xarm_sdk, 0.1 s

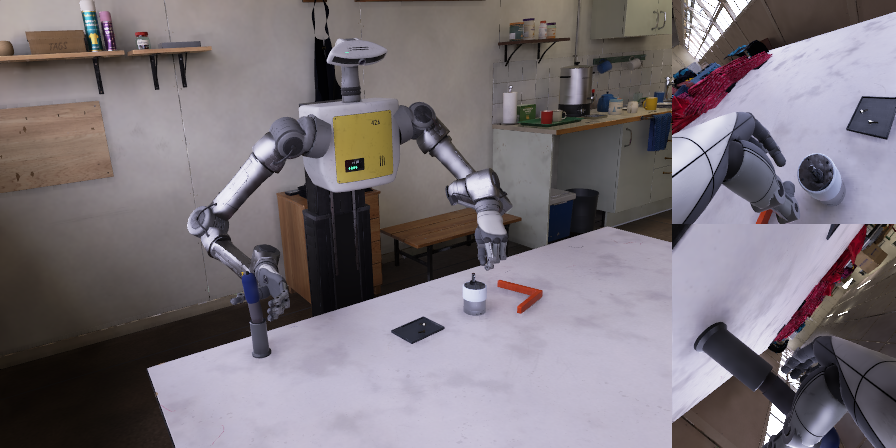R 478 -533 885, 57 -82 -3, 81 57 -10, 89, tips 10 -2 134, 25 103 136, 6 104 135, -12 104 131. L 602 76 883, 0 -8 -100, -91 40 -3, 11, tips 16 -31 122, 18 -70 124, 7 -47 80, -11 -44 71. Base. Camera 1585 -843 1427, -86 42 -29, 46 89 -7
right.set_servo_cartesian([478.0, -532.7, 885.2, -106.4, 83.8, -161.2])
right.set_gripper_position(733)
right.move_thumb(10.0, -1.8, 134.2)
right.move_index(24.8, 103.3, 135.6)
right.move_middle(6.3, 104.2, 135.4)
right.move_ring(-11.6, 104.1, 131.1)
left.set_servo_cartesian([602.5, 76.5, 882.7, -178.3, -4.0, -113.9])
left.set_gripper_position(89)
left.move_thumb(16.5, -31.3, 122.5)
left.move_index(17.9, -69.9, 123.6)
left.move_middle(6.9, -46.9, 79.8)
left.move_ring(-10.7, -43.6, 71.1)
base.move(0.0, 0.0, 0.0)

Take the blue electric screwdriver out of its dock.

right.set_servo_cartesian([495.1, -558.2, 883.6, -108.5, 83.7, -163.4])
right.set_gripper_position(730)
right.move_thumb(10.6, -0.9, 133.9)
right.move_index(25.1, 102.9, 135.3)
right.move_middle(6.3, 104.4, 135.4)
right.move_ring(-11.6, 103.4, 131.1)
left.set_servo_cartesian([602.2, 76.7, 882.7, -178.3, -4.1, -113.9])
left.set_gripper_position(87)
left.move_thumb(16.3, -32.0, 122.5)
left.move_index(17.9, -69.0, 123.5)
left.move_middle(6.8, -47.0, 80.1)
left.move_ring(-10.7, -43.6, 71.2)
base.move(0.0, 0.2, 0.0)
